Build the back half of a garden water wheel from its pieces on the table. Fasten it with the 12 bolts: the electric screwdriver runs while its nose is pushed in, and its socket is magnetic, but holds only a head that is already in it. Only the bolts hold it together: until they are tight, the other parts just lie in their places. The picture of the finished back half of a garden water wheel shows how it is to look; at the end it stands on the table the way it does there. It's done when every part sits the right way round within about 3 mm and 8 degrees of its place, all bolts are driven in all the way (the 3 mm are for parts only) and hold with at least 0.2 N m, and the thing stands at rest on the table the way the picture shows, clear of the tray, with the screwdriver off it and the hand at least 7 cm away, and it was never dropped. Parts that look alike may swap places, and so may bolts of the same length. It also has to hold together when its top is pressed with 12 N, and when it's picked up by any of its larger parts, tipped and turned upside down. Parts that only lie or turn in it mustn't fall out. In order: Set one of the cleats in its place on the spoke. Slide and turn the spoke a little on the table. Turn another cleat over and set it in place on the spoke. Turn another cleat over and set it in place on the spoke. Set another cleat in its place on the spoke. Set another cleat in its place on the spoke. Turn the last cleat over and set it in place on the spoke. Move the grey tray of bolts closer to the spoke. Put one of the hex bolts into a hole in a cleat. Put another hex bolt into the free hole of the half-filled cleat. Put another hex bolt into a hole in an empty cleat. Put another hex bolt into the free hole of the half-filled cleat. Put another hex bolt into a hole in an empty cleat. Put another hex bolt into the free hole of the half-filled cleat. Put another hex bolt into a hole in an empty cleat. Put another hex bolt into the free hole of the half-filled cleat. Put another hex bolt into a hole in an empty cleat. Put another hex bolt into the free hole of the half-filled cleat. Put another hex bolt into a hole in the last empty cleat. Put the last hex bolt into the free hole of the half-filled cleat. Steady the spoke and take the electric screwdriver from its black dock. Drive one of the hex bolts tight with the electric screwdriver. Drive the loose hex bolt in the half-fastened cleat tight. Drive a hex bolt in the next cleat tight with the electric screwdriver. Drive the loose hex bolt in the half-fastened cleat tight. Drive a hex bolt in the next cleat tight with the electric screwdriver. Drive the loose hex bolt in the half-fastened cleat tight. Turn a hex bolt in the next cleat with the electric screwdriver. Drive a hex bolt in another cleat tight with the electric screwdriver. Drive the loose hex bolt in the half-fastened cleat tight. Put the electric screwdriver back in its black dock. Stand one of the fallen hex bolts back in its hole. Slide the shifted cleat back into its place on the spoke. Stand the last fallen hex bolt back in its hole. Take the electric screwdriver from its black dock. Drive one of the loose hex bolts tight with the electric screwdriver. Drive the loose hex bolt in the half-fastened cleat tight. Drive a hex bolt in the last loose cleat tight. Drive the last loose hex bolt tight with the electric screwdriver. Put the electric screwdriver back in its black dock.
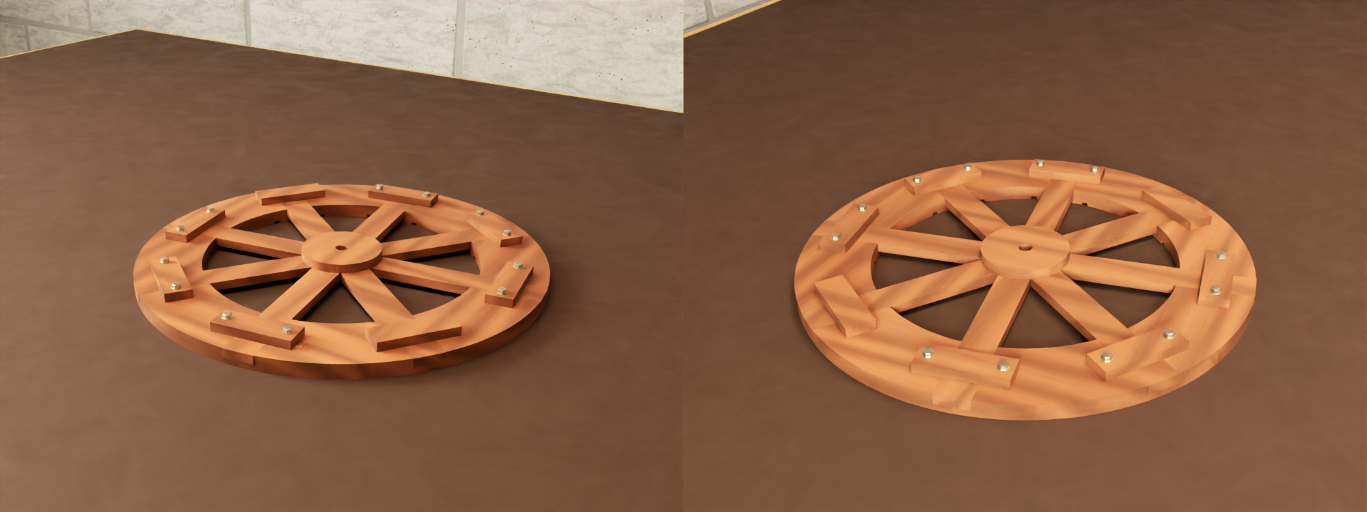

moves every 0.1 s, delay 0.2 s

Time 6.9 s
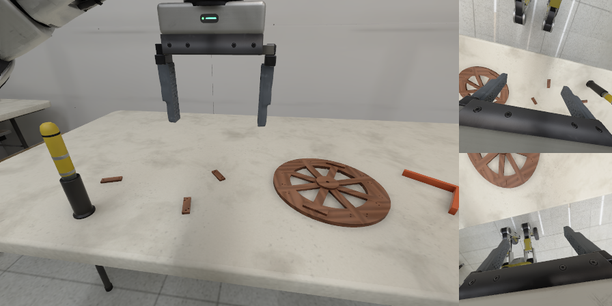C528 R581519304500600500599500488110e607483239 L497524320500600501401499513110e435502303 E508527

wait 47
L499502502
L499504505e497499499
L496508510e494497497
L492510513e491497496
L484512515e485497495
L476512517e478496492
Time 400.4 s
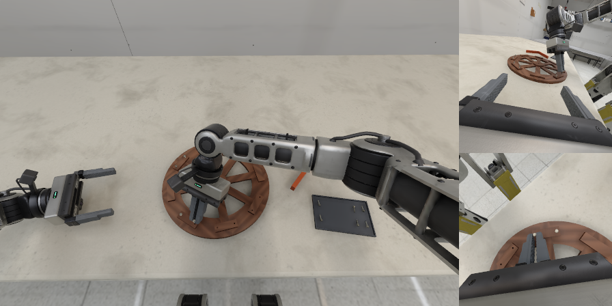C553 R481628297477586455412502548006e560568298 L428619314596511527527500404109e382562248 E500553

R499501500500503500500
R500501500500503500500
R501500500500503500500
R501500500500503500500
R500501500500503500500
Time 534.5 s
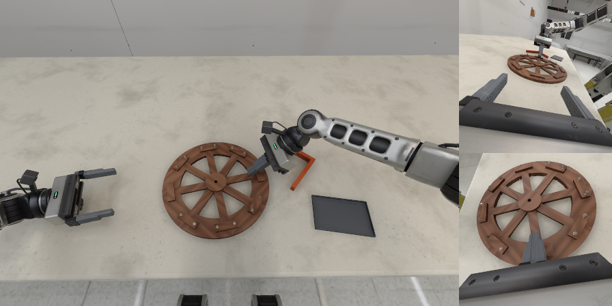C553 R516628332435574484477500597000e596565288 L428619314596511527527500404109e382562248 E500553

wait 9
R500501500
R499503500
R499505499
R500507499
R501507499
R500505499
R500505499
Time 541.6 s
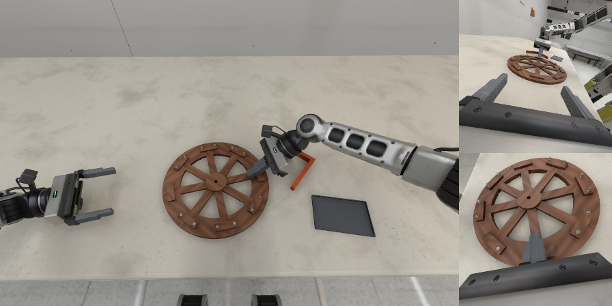C553 R516631332434574485477500597000e595566287 L427617314595513527527502404109e381560248 E500553

L483475497502501511500
L475473496503501514495
L468474494503502516500
L463475492503503517494
L459474492503504517500
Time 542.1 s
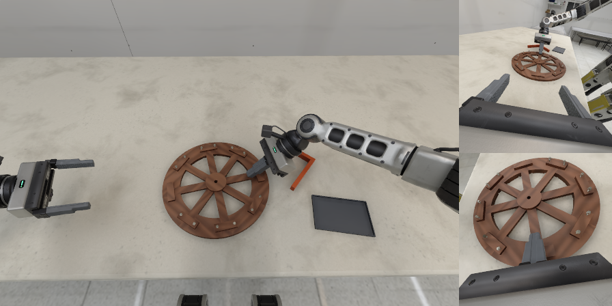C553 R516631332434574485477500597000e595566288 L416604311591533526524511403101e373539243 E500553

L457475492503504517494
L456477493502504517500
L456479492502505517494
L457480491502505518500
L457481491501506518495
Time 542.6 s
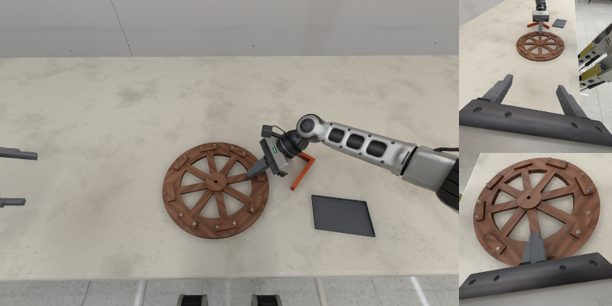C553 R516631332434574485477500597000e595566288 L393591307577560522510522403083e372518238 E500553

L457482492501506517500
L456483492501506517500
L455484492500507517500
L454485491500508517500
L453486491500508517500
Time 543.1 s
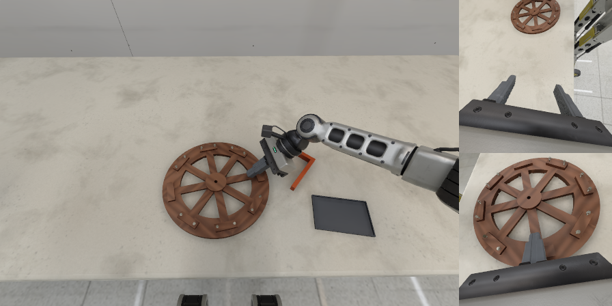C553 R516631332434574485477500597000e595566288 L366580301553583515489524404078e374509237 E500553

L453487491499507517503
L452488490498508517500
L452488490498508517495
L452488491498508517500
L455490493497508517500
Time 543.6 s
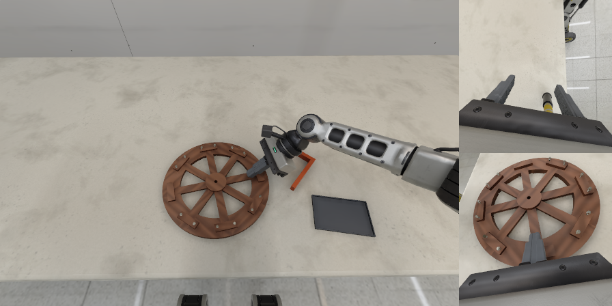C553 R516631332434574485477500597000e595566287 L342573296528596508470517406076e374508239 E500553

L461495494497508515500
L469499494497507513500
L478503495497505510500
L486504497498503507500
L493506499499502504500
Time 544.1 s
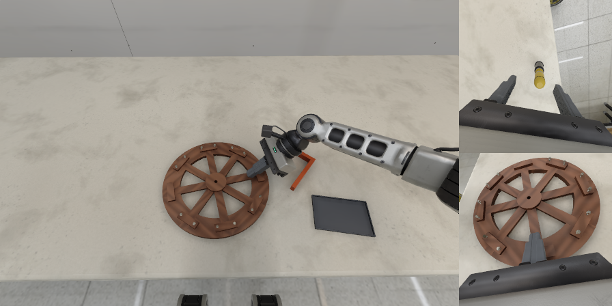C553 R516631332434574485477500597000e595566287 L322570291504600501455502411076e374508243 E500553

hold
L500502501
L500501501
hold
hold
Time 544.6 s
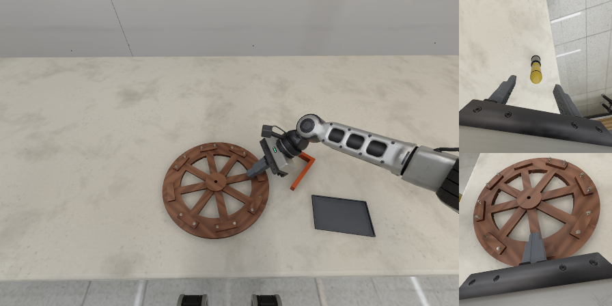C553 R516631332434574485477500597000e595566287 L321572291500600500453500412076e374509243 E500553

hold
hold
hold
hold
hold
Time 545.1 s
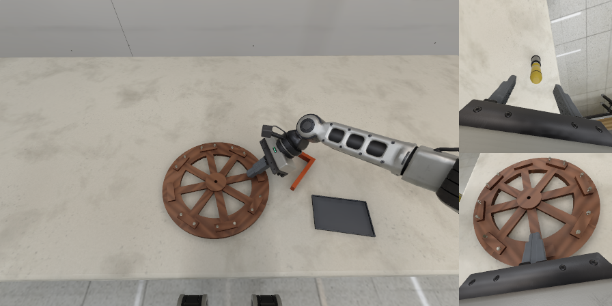C553 R516631332434574485477500597000e595566287 L321572291500600500453500412076e374509243 E500553

hold
L500501501500500500494
L500503500
L500507500500500500487
L499514499
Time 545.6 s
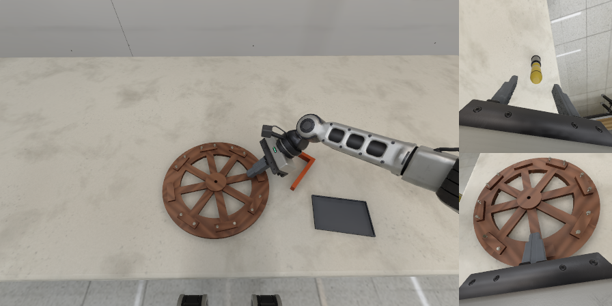C553 R516631332434574485477500597000e595566287 L321573291500600500453500412058e374509243 E500553

L499521499500500500493
L499527499
L499530500500500501495
L499530501
L500528502
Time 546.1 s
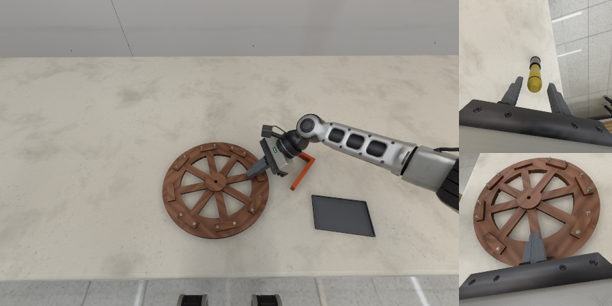C553 R516631332434574485477500597000e595566287 L320584290500600500453500412045e373514243 E500553

L500524502e499517503
Re498501501 L500520502
L500513502
L499507500500500500503
L500505500
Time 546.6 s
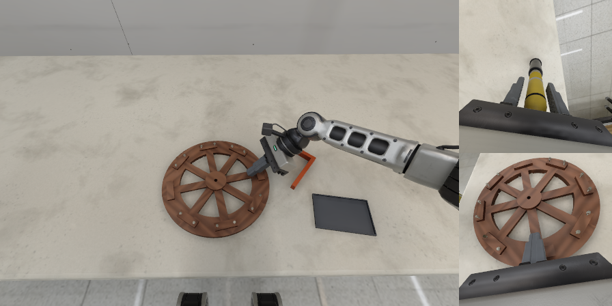C553 R513631327434574485477500597000e591566282 L317596287499600500453500412045e368522239 E500553

L500501502500500500496
hold
hold
L500500501500500500460
L500500501500500500460
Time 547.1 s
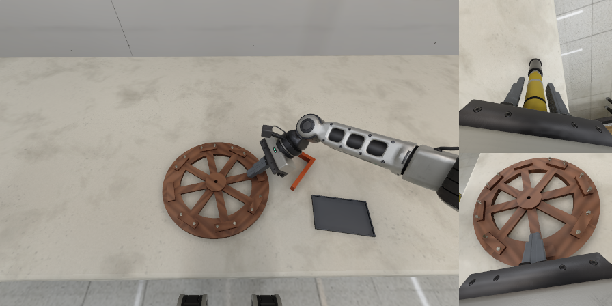C553 R516631332434574485477500597000e595566288 L320597291499600500453500412031e372523243 E500553

L500500500499500500490
L500500500499500500490
L500500500500500500490
hold
hold
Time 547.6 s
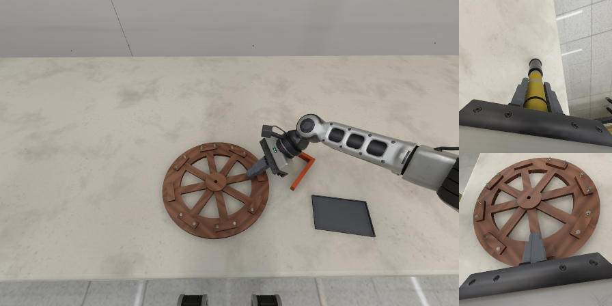C553 R516631332434574485477500597000e595566288 L320597290500600500453500412030e372523243 E500553

hold
hold
hold
hold
hold
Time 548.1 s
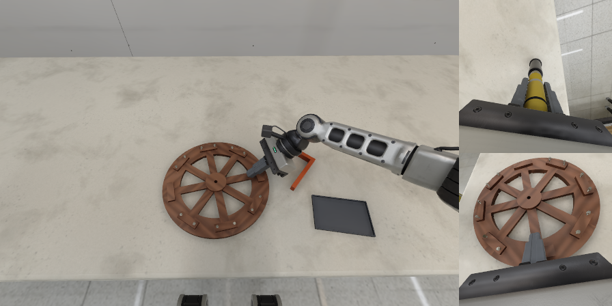C553 R516631332434574485477500597000e595566288 L320597291500600500453500412030e372523243 E500553

hold
hold
hold
hold
L500499500
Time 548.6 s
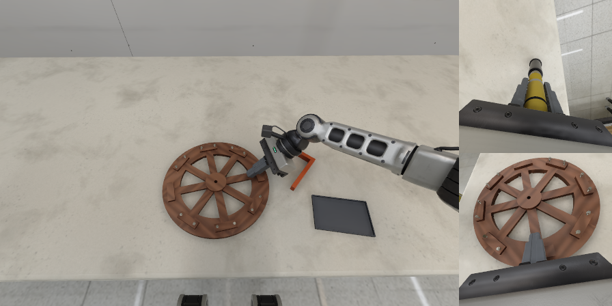C553 R516631332434574485477500597000e595566288 L320597291500600500453500412030e372523243 E500553

L500497500e500502498
L500491500e500501496
L500486500
L500478501e500490497
L500473501
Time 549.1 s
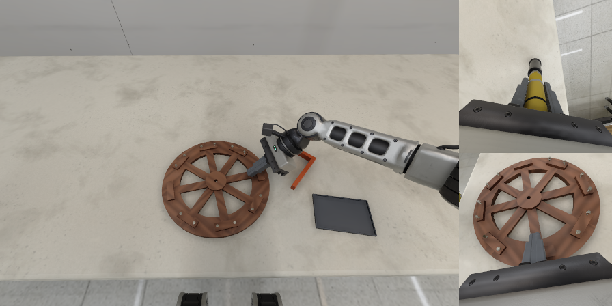C553 R513631327434574485477500597000e592567282 L317594287499600500453500412030e368522238 E500553

L500467502
L500462501
L501461502
L501464502
L505472504501502499500
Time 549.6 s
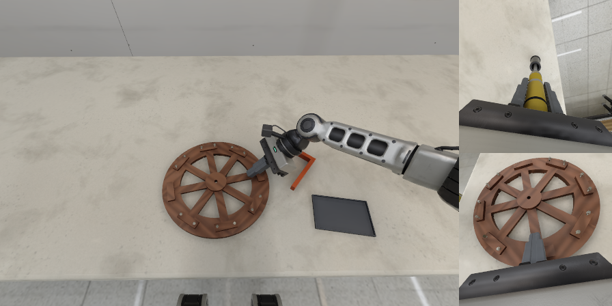C553 R516631332434574485477500597000e595566288 L320573291499600500453500412030e373513241 E500553

L511480507502503497500
L521488511504505496500
L530494516507507495500
L537498520509508494500
L540500523510510493500
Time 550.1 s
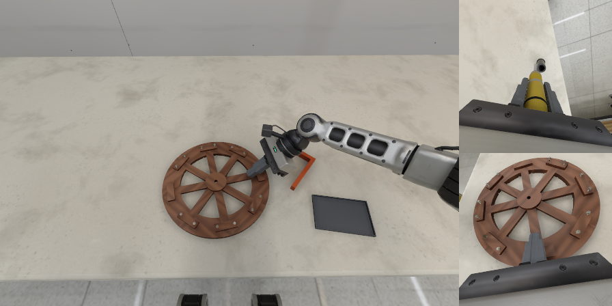C553 R516631332434574485477500597000e595566288 L329565295505600507447509416030e374508237 E500553

L543502524511511493500
L544503524511510493500
L544502524512510494500
L544502524512510494500
L545502523511509495500
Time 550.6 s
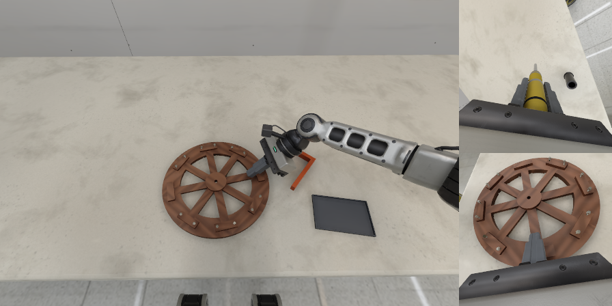C553 R516631332434574485477500597000e595566288 L355567309521594527433534434030e375507231 E500553

L546503523510508496500
L547502522508507497500e500499500
L548501521507505497500
L547503519504503498500
L546505518
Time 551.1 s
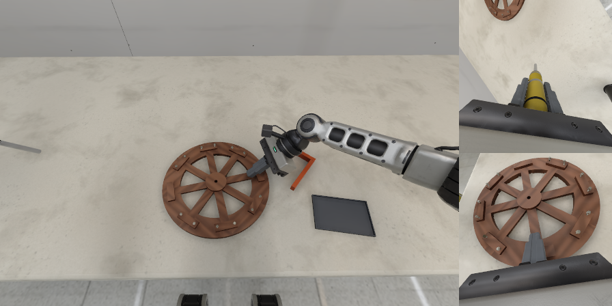C553 R516631332434574485477500597000e595566288 L381568321531587538428548449030e375507229 E500553

L547506518
L548505519
L547506520
L545506519
L545504518501500499500
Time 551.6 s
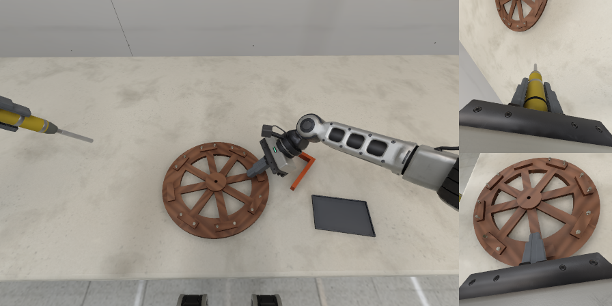C553 R516631332434574485477500597000e595566288 L407572331531587538428547449030e372519238 E500553

L545502518
L547503517
L550506515
L551506514
L550505514
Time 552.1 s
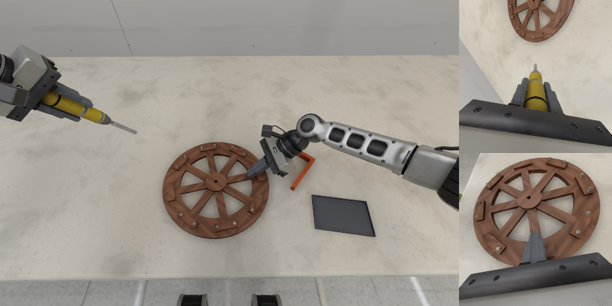C553 R516631332434574485477500597000e595566288 L430574338531587538428548449030e378548258 E500553

L549504515
L548504516
L548503514
L548502512
L548502511
